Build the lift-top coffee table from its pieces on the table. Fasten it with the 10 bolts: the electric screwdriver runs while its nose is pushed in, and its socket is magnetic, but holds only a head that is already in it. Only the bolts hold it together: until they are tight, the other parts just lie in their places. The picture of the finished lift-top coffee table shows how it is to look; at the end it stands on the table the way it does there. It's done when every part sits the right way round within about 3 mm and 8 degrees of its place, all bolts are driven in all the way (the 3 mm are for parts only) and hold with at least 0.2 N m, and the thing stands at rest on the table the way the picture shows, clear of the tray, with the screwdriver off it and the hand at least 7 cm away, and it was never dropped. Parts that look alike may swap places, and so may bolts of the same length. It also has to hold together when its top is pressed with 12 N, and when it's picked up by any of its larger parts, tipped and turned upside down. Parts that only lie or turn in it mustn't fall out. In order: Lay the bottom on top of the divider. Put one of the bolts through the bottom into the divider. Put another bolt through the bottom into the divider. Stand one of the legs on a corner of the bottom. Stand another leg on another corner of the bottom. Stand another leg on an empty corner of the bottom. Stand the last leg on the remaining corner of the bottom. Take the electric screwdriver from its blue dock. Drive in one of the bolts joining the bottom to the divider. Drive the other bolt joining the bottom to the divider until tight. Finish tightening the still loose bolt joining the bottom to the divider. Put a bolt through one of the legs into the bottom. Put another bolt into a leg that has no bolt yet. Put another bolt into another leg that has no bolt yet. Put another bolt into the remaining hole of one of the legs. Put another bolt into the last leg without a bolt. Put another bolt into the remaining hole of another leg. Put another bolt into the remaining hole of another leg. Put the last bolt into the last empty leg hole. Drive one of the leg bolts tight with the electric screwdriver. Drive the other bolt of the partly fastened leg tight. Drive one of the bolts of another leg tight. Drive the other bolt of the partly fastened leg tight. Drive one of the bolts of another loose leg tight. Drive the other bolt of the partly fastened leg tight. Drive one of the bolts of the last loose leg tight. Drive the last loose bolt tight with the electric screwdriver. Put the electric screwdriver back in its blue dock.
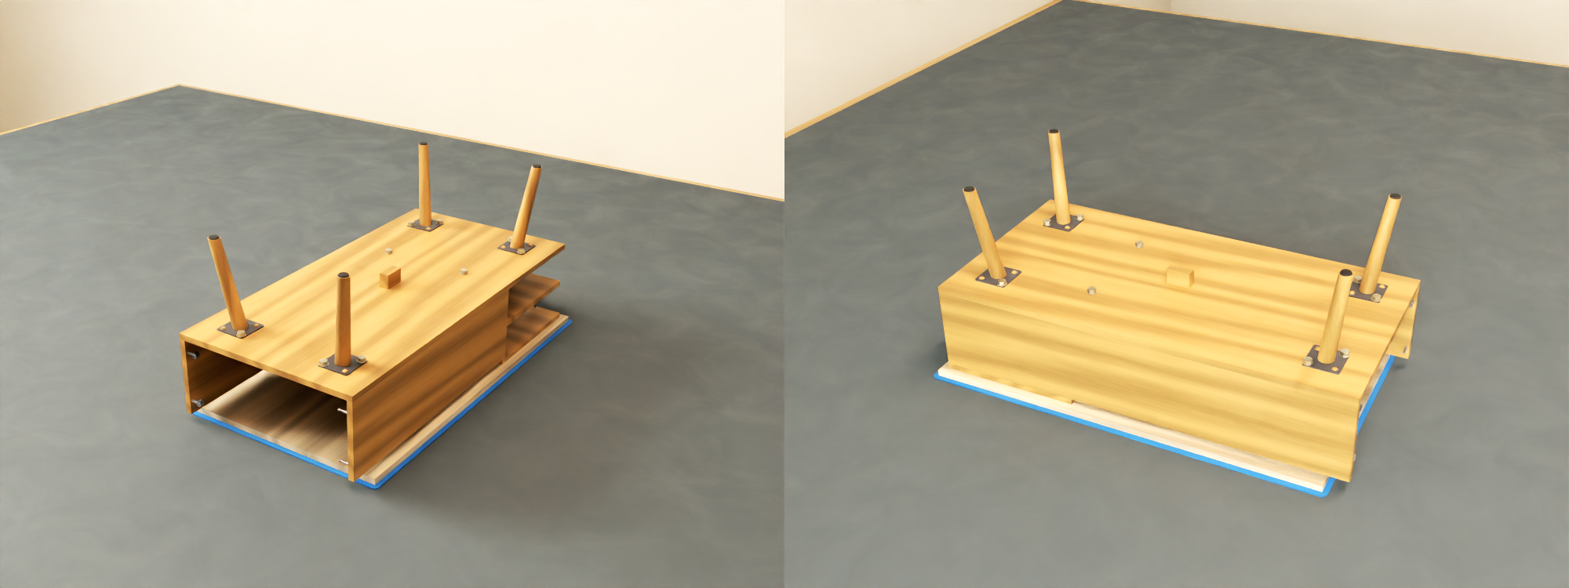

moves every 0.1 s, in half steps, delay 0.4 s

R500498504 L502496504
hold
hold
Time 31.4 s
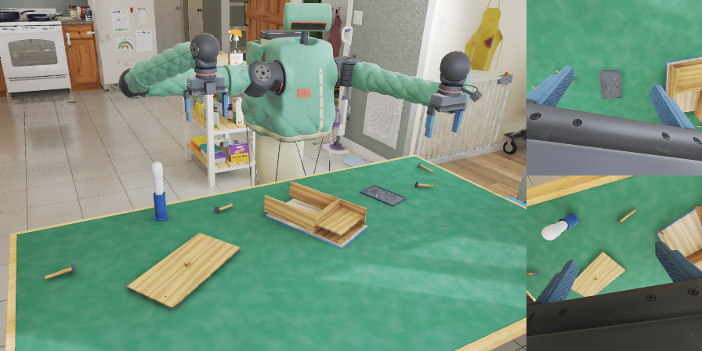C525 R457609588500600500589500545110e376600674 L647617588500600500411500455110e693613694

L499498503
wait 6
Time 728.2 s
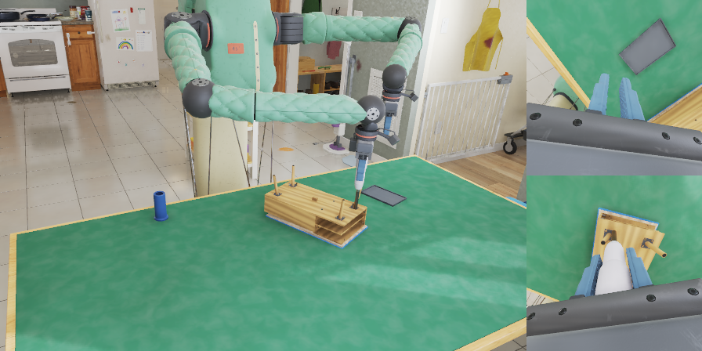C525 R579647563498600500478500402035e453587573 L621639652500600500479500402017e660554768

hold
hold
hold
hold
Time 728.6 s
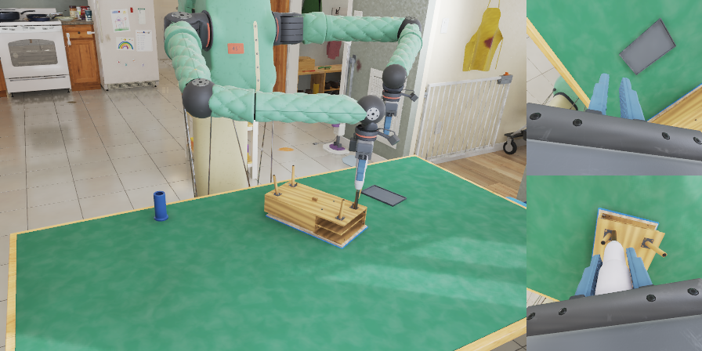C525 R579647563498600500477500403035e453587573 L621639652500600500479500402017e660554768

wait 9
R498502501
R498498501
R495490503499498498500
R490482503499494498500
R481474507502486499500
R475466512501476502500
R475468521500466500500
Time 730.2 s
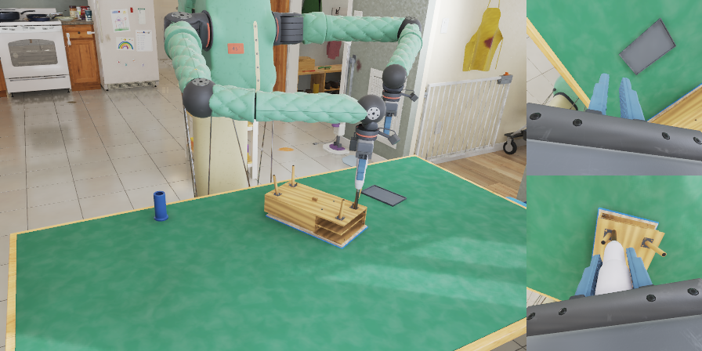C525 R579646563498600501478500403035e453587573 L621639652500600500479500402017e660554768

R481474529500458500500
R494484529500460500500
R509492527500466500500
R513496518500478500500
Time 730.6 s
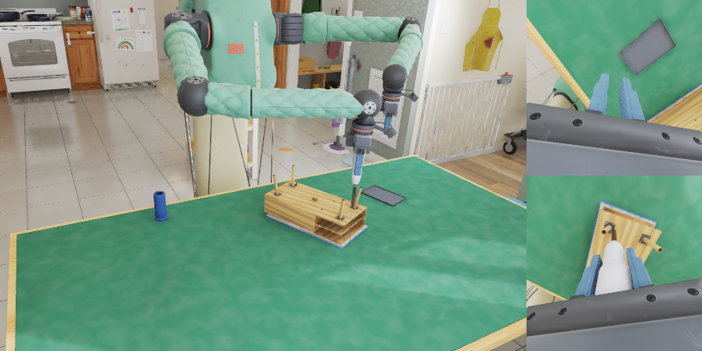C525 R575641565498600500494500400035e448584571 L621639652500600500479500402017e660554768

R511498510500488500500
R506498504
hold
hold
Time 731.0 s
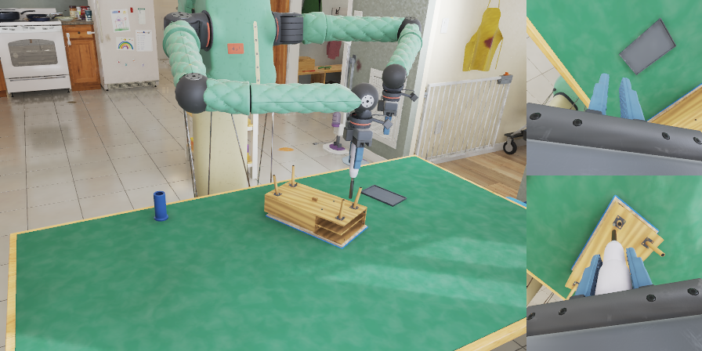C525 R575639570498600500518500402035e449582571 L621639652500600500479500402017e660554768

hold
hold
hold
hold
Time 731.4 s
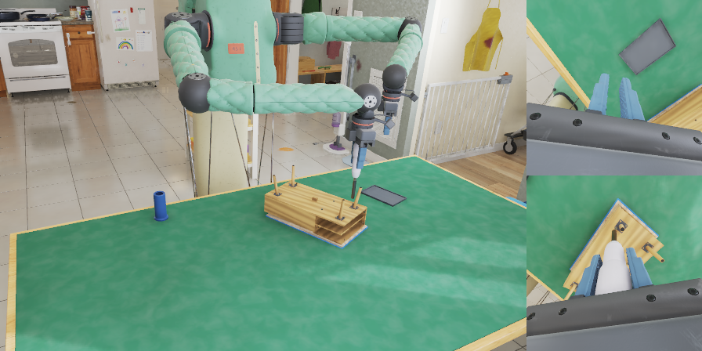C525 R577640571498600500521500402035e450582571 L621639652500600500479500402017e660554768

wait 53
R496496502
R498498501
R499502498
R499504498
R498504496
R500504496
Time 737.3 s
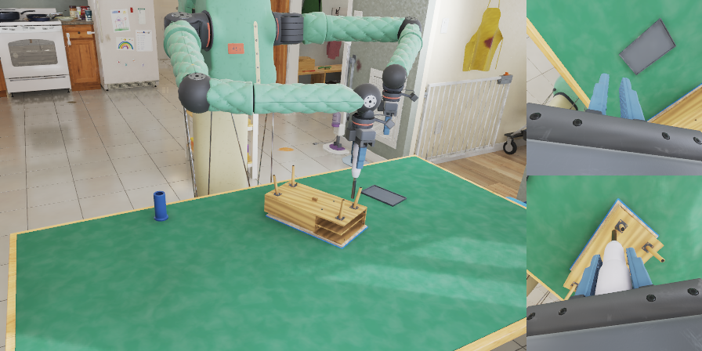C525 R577640571498600500520500402035e451582571 L621639652500600500479500402017e660554768

R501506497
R500506500
R498504501
R498504501
